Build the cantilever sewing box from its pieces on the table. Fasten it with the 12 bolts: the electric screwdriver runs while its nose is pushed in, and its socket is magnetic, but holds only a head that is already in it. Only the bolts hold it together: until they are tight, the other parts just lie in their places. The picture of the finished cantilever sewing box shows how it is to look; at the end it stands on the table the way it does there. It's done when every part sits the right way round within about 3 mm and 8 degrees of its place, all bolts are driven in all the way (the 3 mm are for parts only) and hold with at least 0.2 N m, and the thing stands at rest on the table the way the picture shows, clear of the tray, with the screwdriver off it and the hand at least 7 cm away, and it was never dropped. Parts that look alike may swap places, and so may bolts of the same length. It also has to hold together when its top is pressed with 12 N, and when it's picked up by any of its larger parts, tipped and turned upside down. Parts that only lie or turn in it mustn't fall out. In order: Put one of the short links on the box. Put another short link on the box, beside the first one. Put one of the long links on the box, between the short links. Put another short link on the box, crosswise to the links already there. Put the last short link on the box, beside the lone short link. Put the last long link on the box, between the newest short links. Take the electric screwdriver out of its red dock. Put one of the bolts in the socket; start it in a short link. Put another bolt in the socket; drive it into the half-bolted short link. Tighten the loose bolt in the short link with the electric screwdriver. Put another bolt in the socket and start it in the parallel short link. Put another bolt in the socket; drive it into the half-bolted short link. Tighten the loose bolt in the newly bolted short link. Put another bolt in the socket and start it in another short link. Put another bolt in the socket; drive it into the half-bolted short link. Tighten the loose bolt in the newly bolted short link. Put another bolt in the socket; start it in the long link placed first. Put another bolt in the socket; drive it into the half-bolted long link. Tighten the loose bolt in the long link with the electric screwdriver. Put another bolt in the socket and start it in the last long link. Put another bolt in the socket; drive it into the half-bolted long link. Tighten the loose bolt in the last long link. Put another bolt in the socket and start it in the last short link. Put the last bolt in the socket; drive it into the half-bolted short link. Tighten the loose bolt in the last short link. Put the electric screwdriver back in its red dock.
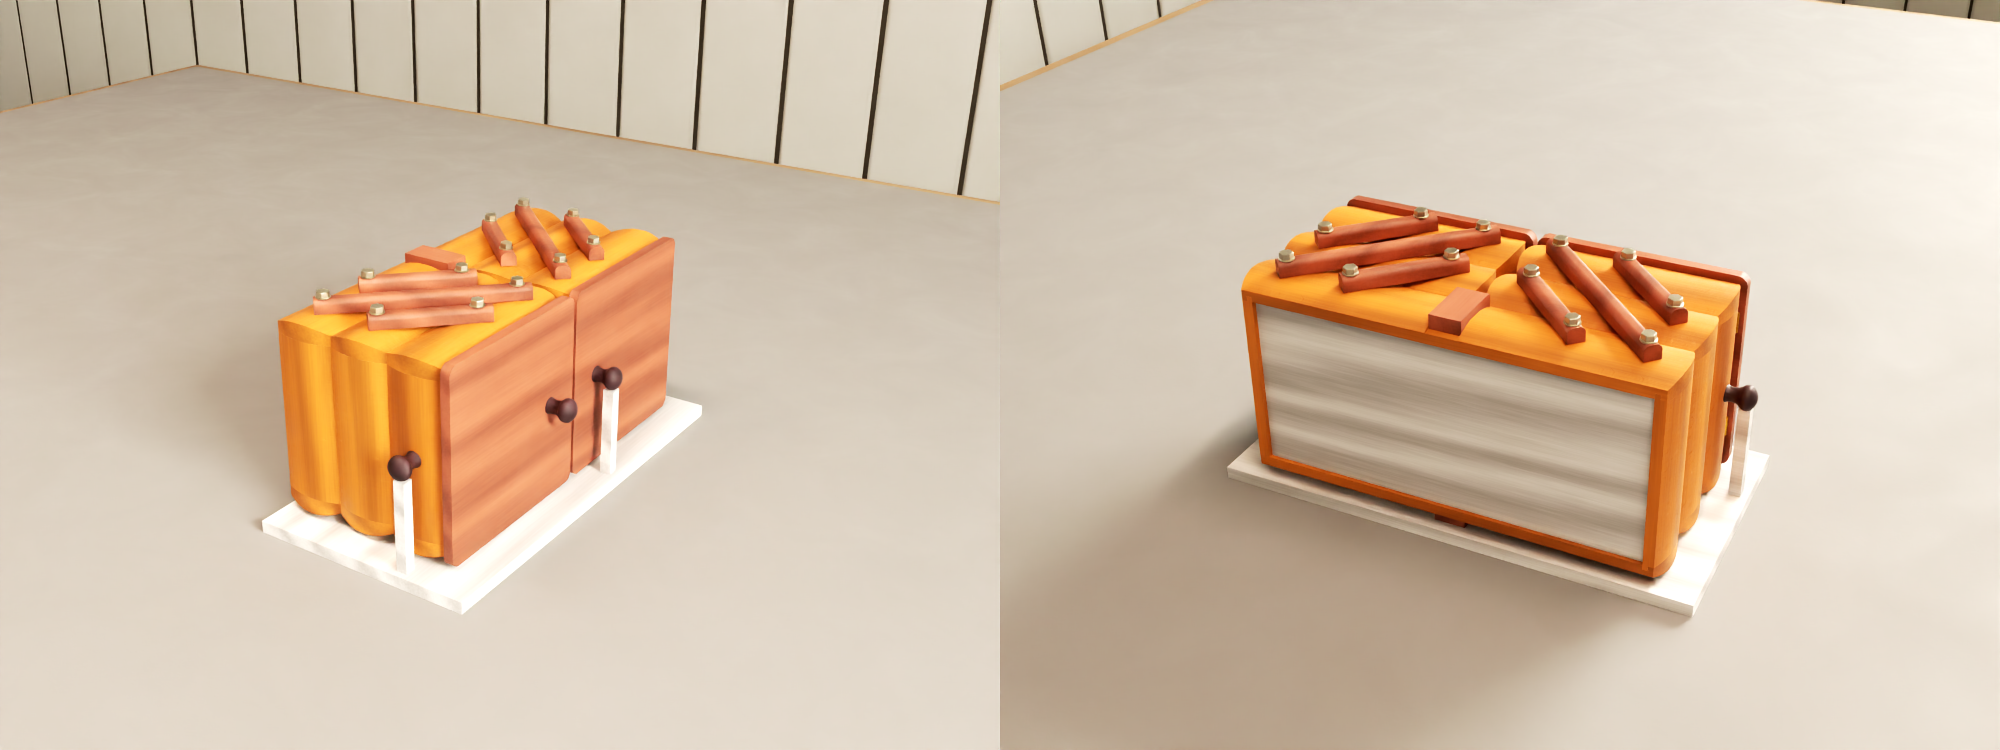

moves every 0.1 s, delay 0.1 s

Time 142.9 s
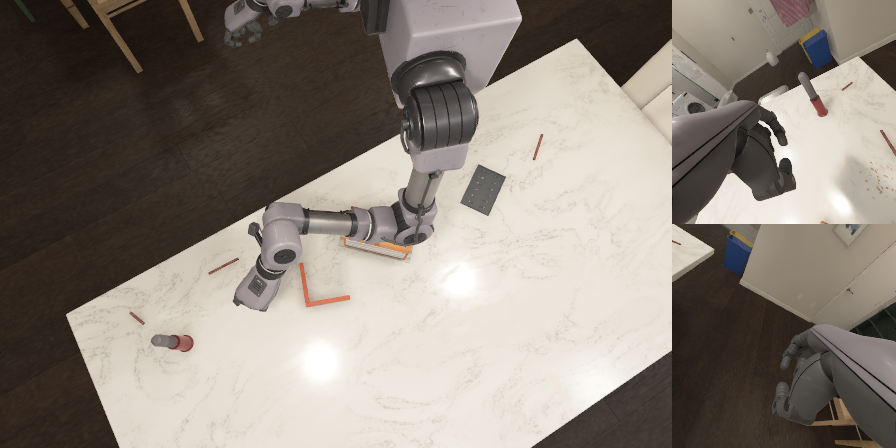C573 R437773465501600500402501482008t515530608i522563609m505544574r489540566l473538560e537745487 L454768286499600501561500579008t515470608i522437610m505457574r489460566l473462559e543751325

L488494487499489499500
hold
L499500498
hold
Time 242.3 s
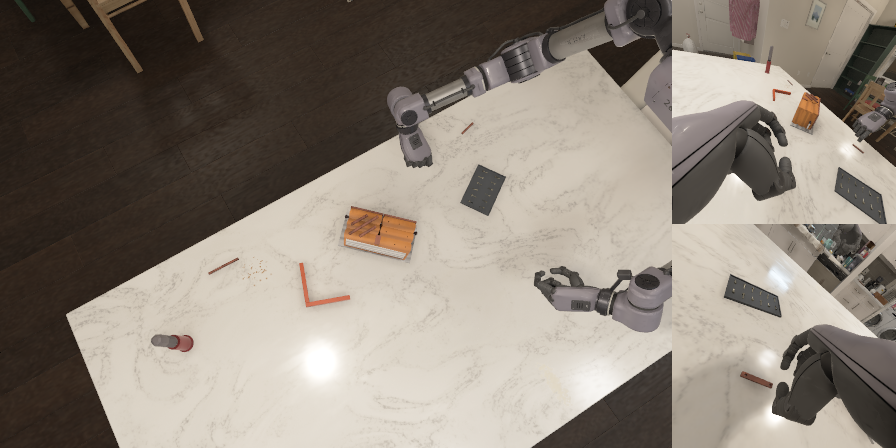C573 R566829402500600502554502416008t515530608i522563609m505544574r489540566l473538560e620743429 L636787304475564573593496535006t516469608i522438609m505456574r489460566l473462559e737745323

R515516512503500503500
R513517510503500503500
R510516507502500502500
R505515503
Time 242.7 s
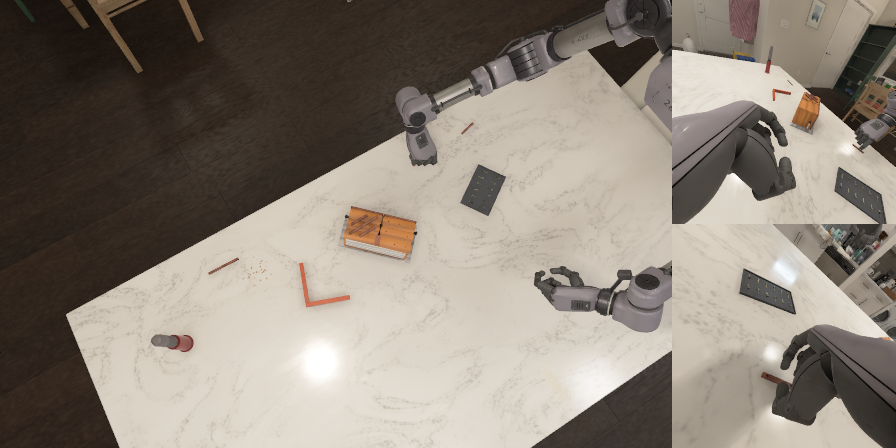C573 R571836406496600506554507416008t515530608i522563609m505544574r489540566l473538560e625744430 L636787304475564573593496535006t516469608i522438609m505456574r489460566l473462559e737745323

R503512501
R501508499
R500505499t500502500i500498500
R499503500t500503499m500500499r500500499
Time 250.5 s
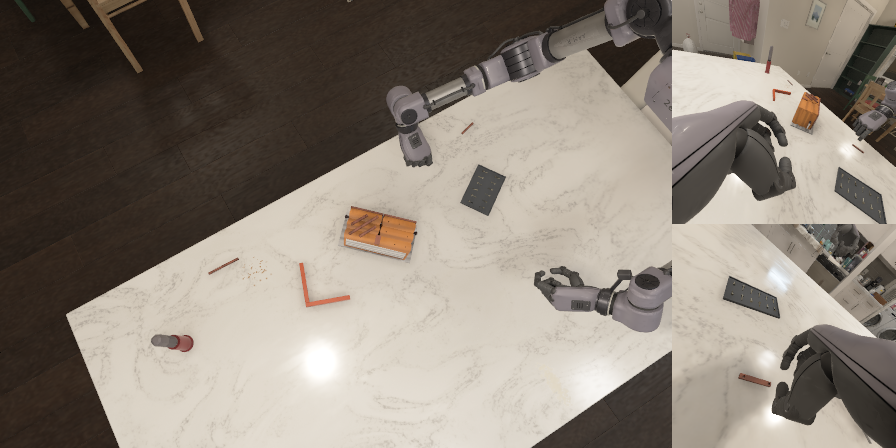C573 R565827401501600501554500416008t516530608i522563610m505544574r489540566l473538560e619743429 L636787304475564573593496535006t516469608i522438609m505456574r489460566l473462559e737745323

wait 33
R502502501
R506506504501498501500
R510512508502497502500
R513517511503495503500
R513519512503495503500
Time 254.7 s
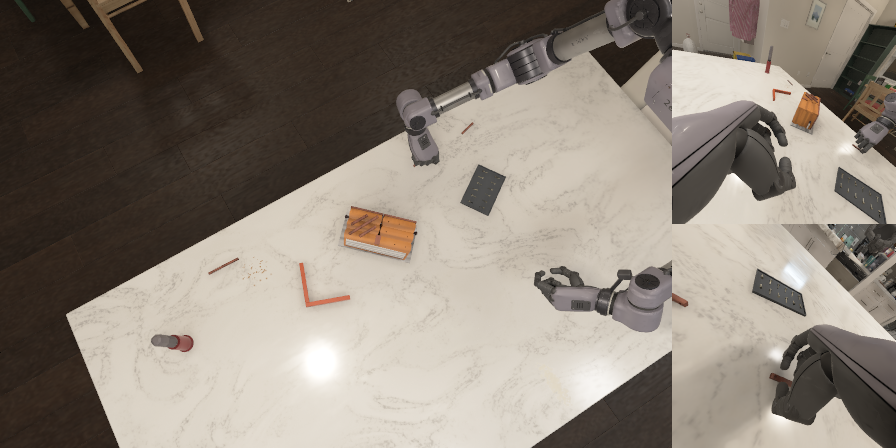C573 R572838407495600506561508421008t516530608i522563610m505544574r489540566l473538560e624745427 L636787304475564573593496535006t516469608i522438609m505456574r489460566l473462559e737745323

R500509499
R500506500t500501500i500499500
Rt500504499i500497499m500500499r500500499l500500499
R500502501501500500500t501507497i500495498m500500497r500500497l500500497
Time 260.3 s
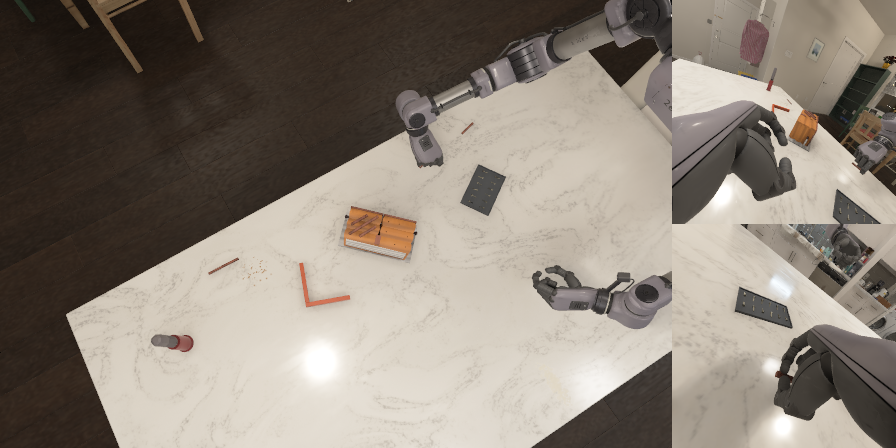C573 R577831399513599498552491415000t516538607i522556608m505545563r488543556l472540551e622744428 L635792305455548575588512545007t516469608i522437609m505456574r489460566l473462559e744743316

R514485476491510481500 L498510501506496511500
R515485477491511481500 L498510501506495510500
R515485478491511481500 L499510501505495510500i500499500
R516486478491510481500 L500510502505496510500
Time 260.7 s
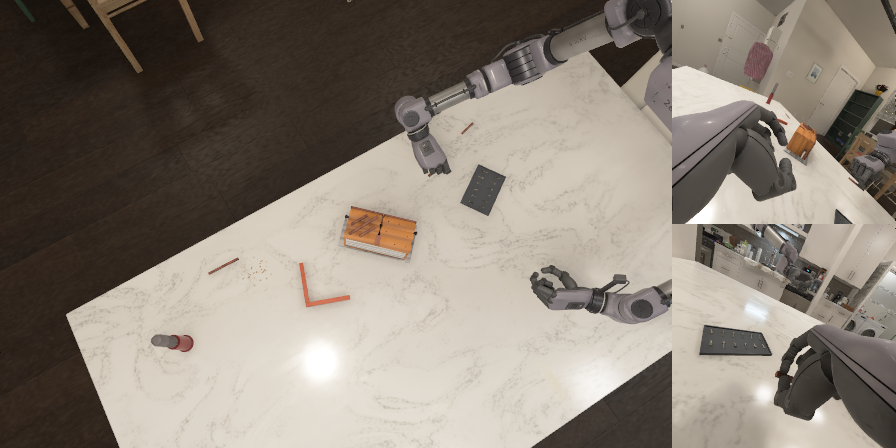C573 R583825389534593484536471411000t516538607i522556608m505545563r488543556l472540551e621744427 L634795305445536575583521551008t516470608i522437609m505456574r489460566l473462559e743744312

R516487475490510481500 L499510502505496511500
R516488474491511481500 L498509502505495511500
R517488474491511481500 L498509503506495511500
R517488476491510482500 L499509503506495511500
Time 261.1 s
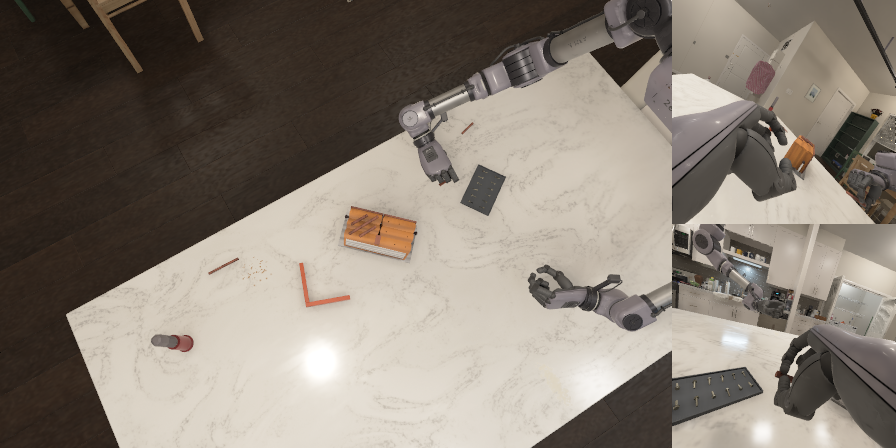C573 R592818377555575464509451413000t516538607i522555608m505545563r488543556l472540551e621745425 L633799306434520573575530559009t516470608i522436610m505456574r489460566l473462559e737747309

R518488475491510481500 L498509503505496510500
R518488475491511481500 L497509503504496509500
R519488475491511481500 L496507504503497507500
R518487475491511481500 L494505505502498505500
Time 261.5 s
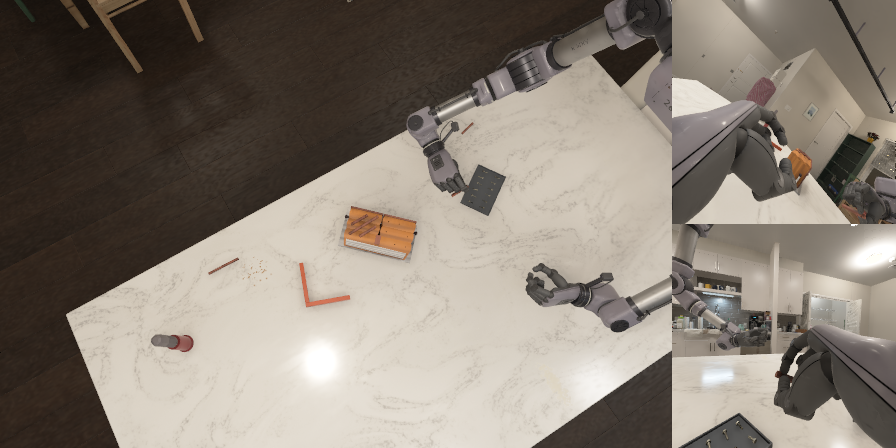C573 R598812367565556449486443419000t516538607i522555608m505545563r488543556l472540551e624746423 L632802307429507570567535565009t516470608i522436609m505456574r489460566l473462559e731749307

R517487474491511481500 L492502507
R517487473491510482500 L491501509
R518486474491510482500 L491501509
R519486475491511482500 L491501508501500500500
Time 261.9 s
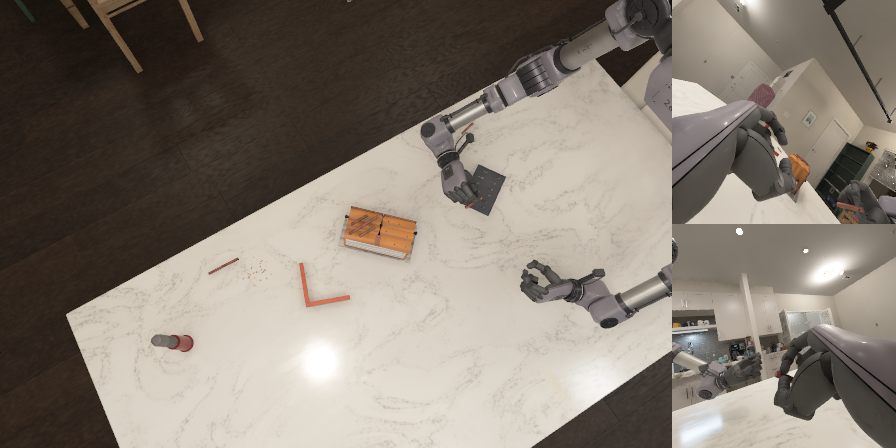C573 R607805354567527431455441433000t516538607i522555608m505545563r488543556l472540551e634749421 L628803310427502568564537567009t516470608i522436609m505456574r489460566l473462559e724751309

R520487476491511481500 L491501508
R519488475491511481500 L493501507
R519488474491511481500i500493496 L495501504
R521488474491511481500 L497500502
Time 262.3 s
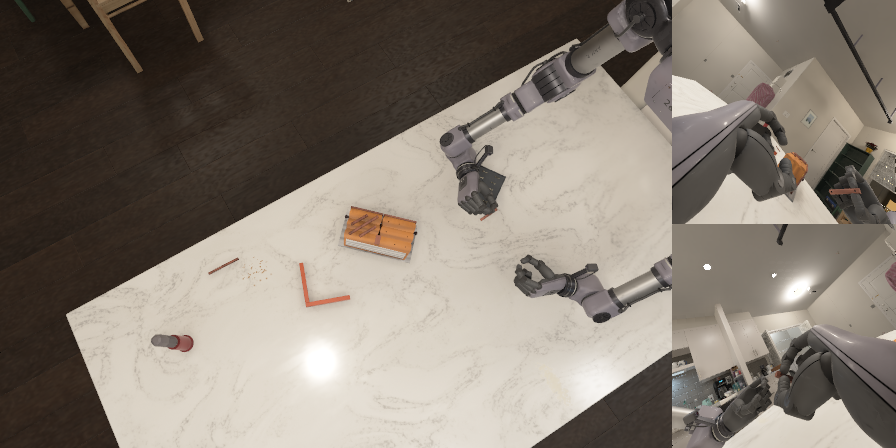C573 R613799345561504421434447447000t516538607i522555608m505545563r488543556l472540551e643751419 L625803313427502568564536568009t516470608i522436609m505456574r489460566l473462559e722751310

R521488475492510482500
R521488475491510482500
R518488475491510483500
R517489476492510483500
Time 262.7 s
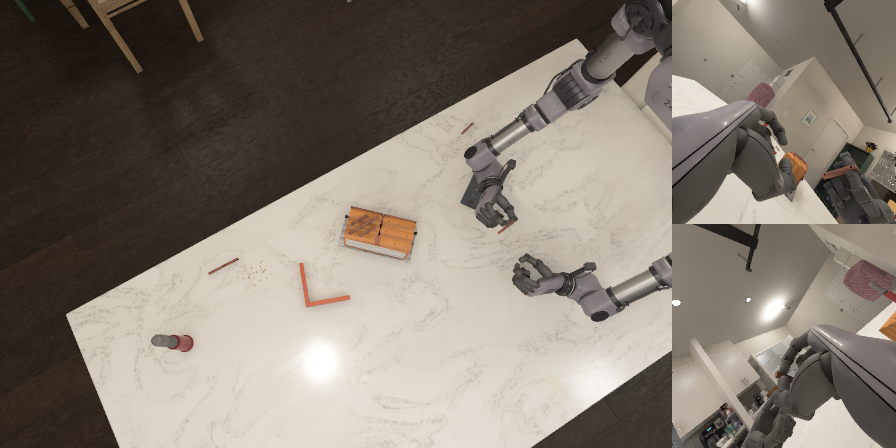C573 R621793333546479414415462464000t516538607i522555608m505545563r488543556l472540551e657752413 L625803314427502568564536568009t516470608i522436609m505456574r489460566l473462559e721751311

R513491481495507487500
R510495488496505491500
R505498494498503496500 L499500500
hold
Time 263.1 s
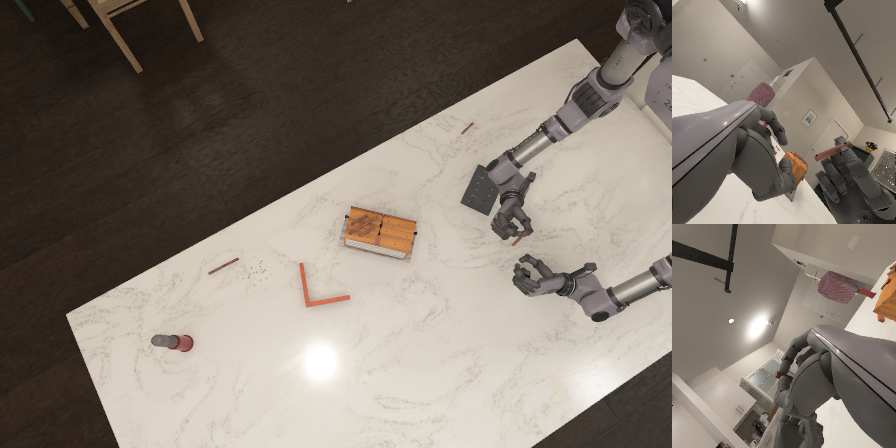C573 R626788325530463412405477477000t516538607i522555608m505545563r488543556l472540551e668751407 L625803314427502568564536568009t516470608i522436609m505456574r489460566l473462559e721751311

hold
hold
hold
hold
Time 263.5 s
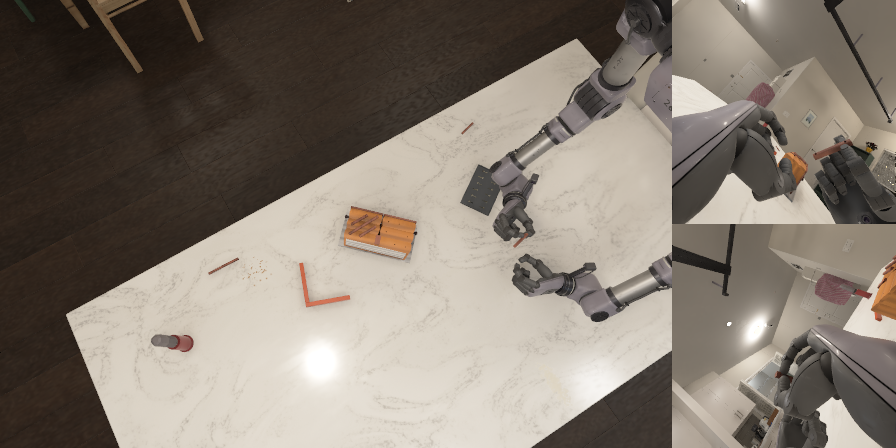C573 R627788325530463412405477478000t516538607i522555608m505545563r488543556l472540551e668751407 L625803314427502568564536568009t516470608i522436609m505456574r489460566l473462559e721751311

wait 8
Rt501506498
hold
hold
Rt501508497i499493496
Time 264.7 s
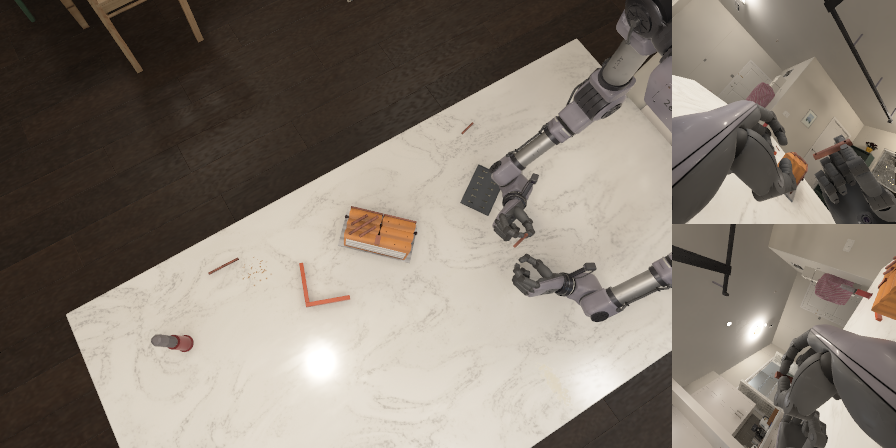C573 R627788325530463412405477478000t516538608i522555608m505545563r488543556l472540551e668751407 L625803314427502568564536568009t516470608i522436609m505456574r489460566l473462559e721751311

hold
hold
Ri499492495
hold
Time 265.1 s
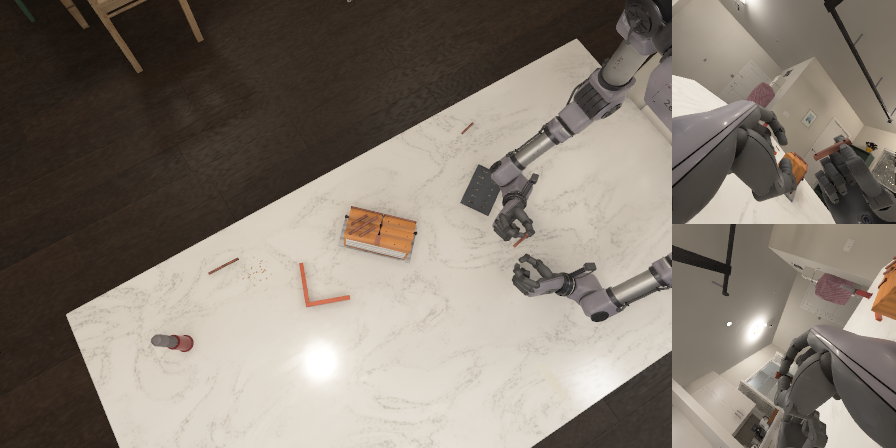C573 R627788325530463412405477478000t516538608i522555609m505545563r488543556l472540551e668751407 L625803314427502568564536568009t516470608i522436609m505456574r489460566l473462559e721751311

hold
hold
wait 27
R499502499501500499500 L499502500500502498500
R498506498503500497500 L498505499501504496500
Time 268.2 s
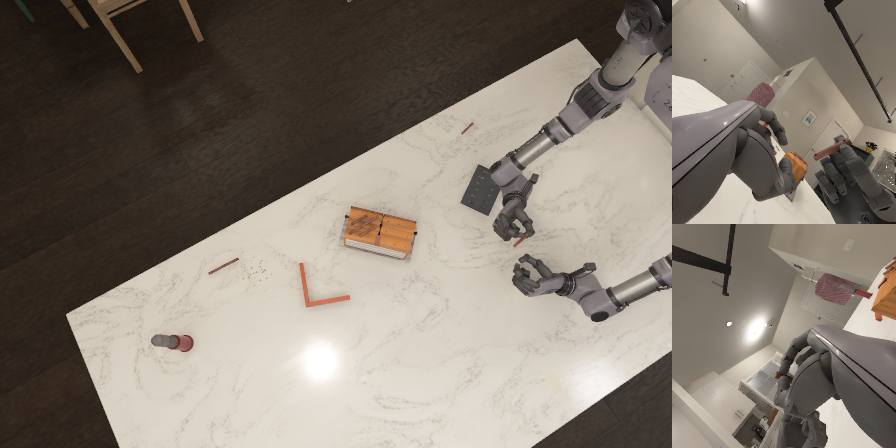C573 R627788325530463412405477477000t516538608i522555609m505545563r488543556l472540551e668751407 L625803314427502568564536568009t516470608i522436609m505456574r489460566l473462559e721751311

R496512497506499495500 L497510498502508493500
R495517497508499493500 L496515498503512489500
R492521497510499491500 L494518498504515486500
R491522497511500490500 L492519497504516485500
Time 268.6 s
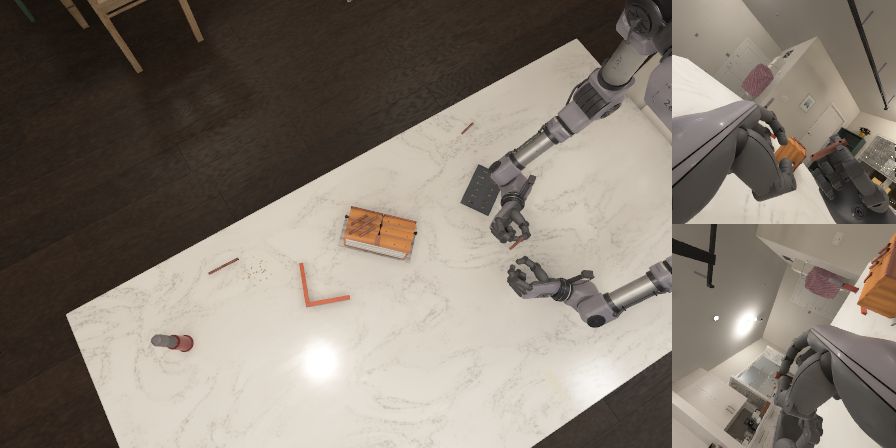C573 R624796323527470409404490474000t516538608i522555609m505545563r488543556l472540551e667751407 L623809314440508580579522557009t516470608i522436610m505456574r489460566l473462559e718752307

R492518497509500492500t502508496 L492518497504516485500
R495513498507500494500 L492516498504515486500
R497508498505500496500 L495513499503511489500
L497509499501507493500
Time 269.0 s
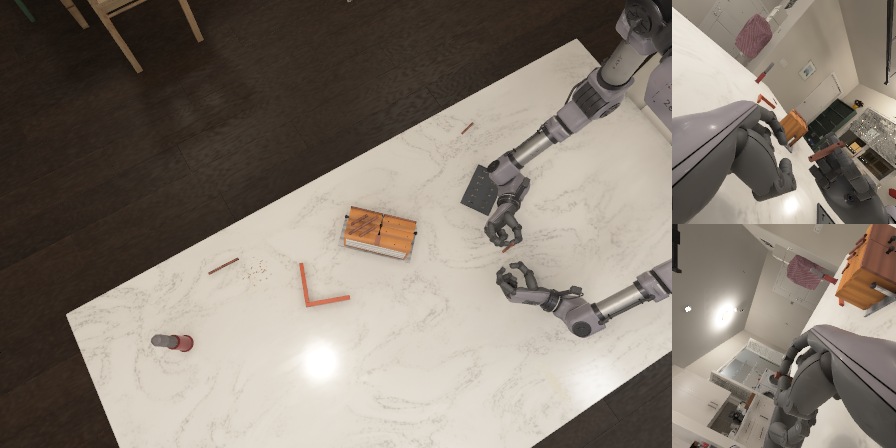C573 R622802322525477406403502474000t516538608i522555609m505545563r488543556l472540551e667751408 L621816313460512591591503540009t516470608i522436610m505456574r489460566l473462559e710753302

L499504499500503496500
hold
hold
L500500501
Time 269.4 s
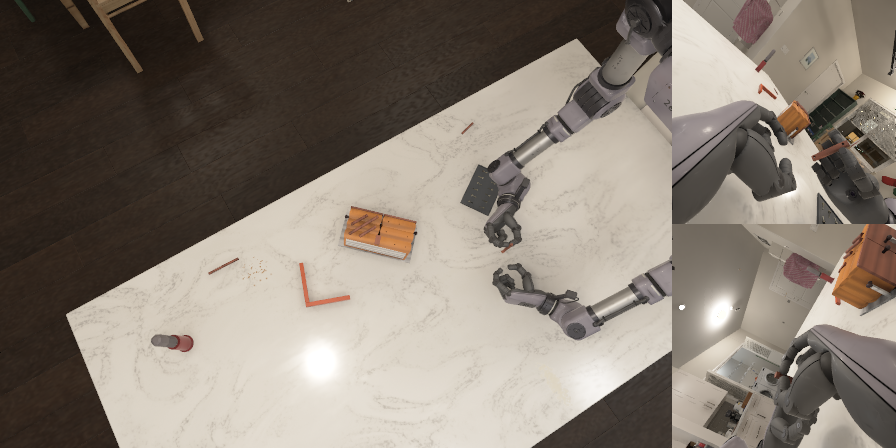C573 R622802322525478406403502474000t516538608i522555609m505545563r488543556l472540551e667751408 L621817313462514592593500538009t516470608i522436610m505456574r489460566l473462559e709753302

R500500500500499500500
hold
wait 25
Ri499493496
hold
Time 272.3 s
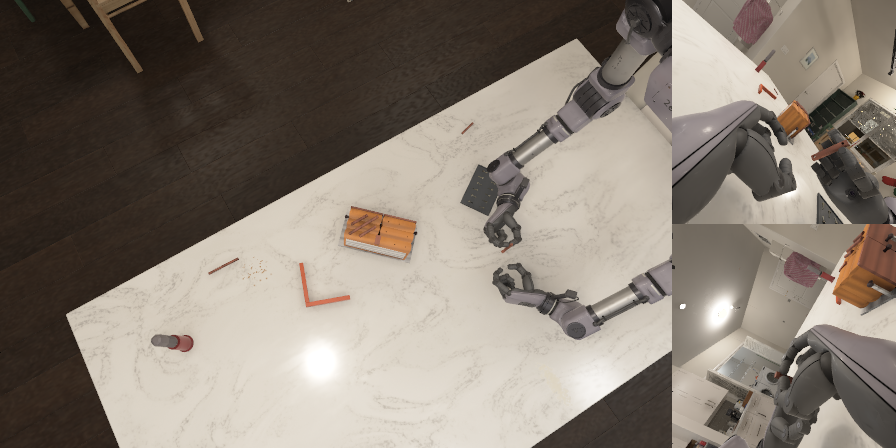C573 R622802322526478406404502473000t516538608i522555609m505545563r488543556l472540551e667751408 L621817313462514592593500538009t516470608i522436610m505456574r489460566l473462559e709753302

hold
L500497503501501500500
L500492507t500499500i500501500
L502487512502501499500t500498499i500502499
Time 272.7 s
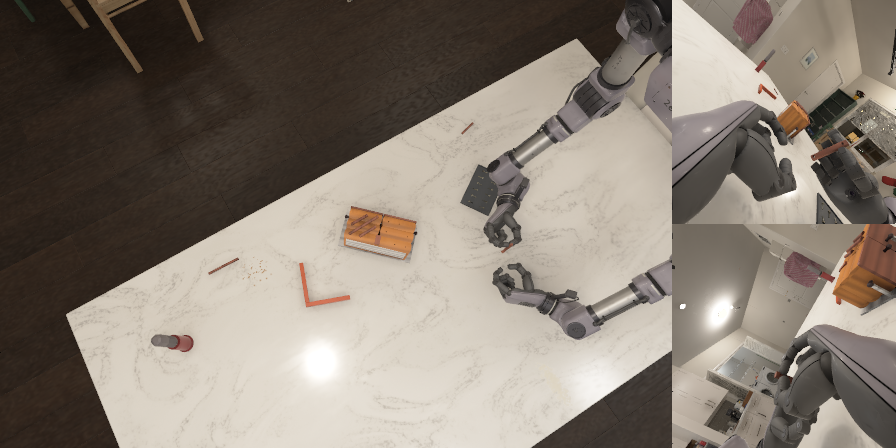C573 R622802322526478406404502473000t516539608i522555609m505545563r488543556l472540551e667751408 L621816314463513592593500537009t516470608i522436610m505456574r489460566l473462559e710753303

L503484515503501498500t501495499i500504498m500500498r500500498l500500498
L501486516t501493498i500506497m500500497r500500497
L498492515502500500500t501492497i500507497m500500497r500500497l500500497
L496497513501500500500t499503501i500498502m500500502r500500502l500500502
